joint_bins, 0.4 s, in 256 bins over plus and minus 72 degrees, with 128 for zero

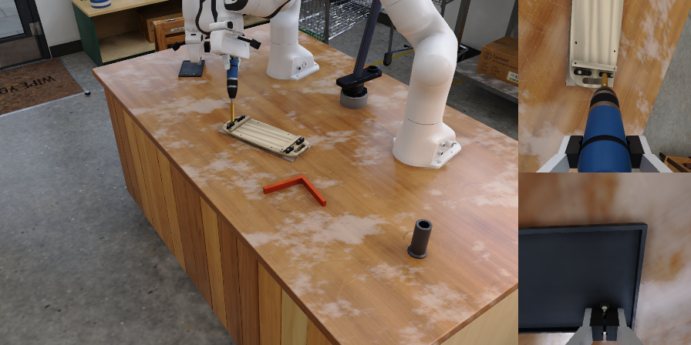R joints -48 20 0 158 -4 4 -188, 311 -630 15, -1 1 -100, -59 -81 0, 2. L joints 52 37 16 88 -36 80 21, 408 -177 188, 28 46 -84, 79 38 48, 36. Camera 1173 1180 917, -43 -67 -60, -84 55 -2

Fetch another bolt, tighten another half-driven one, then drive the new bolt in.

128 128 128 128 128 128 128 0 127 126 128 129 128 127 127 0
